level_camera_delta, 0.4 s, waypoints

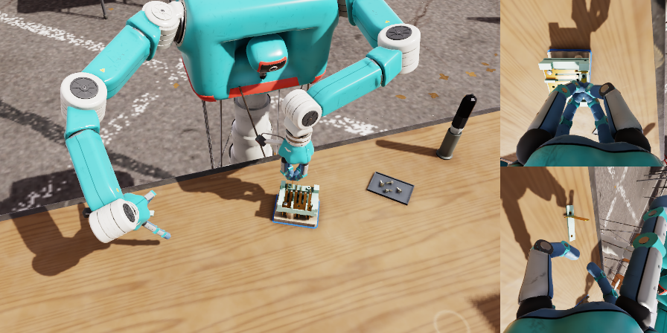R -260 839 660, 1 70 71, 71 -50 49, 19, tips 0 -17 111, 96 0 109, 0 16 112, -96 0 109. L 118 818 750, 0 100 0, -58 0 82, 0, tips 0 6 122, 6 0 123, 0 -6 122, -6 0 122. Base. Camera 922, 1 72 69, 100 -1 0

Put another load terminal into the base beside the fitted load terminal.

R500500500500500500501t500500500i500500500m500500500r500500500 L499502500t500479483i466500470m499529474r530501474
